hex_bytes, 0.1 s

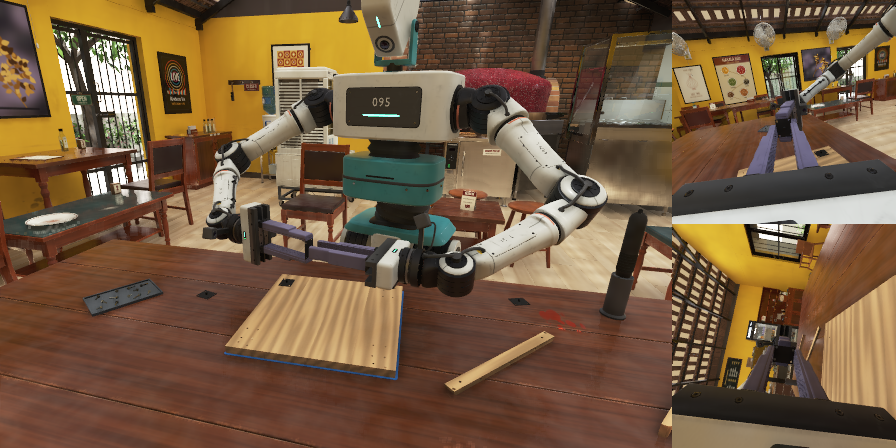R -61 275 689, 81 0 -58, 0 100 0, 36. L -31 275 674, -91 0 41, 41 1 91, 26. Base. Camera 440, 0 31 95, 100 -1 0

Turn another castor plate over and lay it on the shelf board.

800800800800800800FFB8027FA827800800800CCE800800800
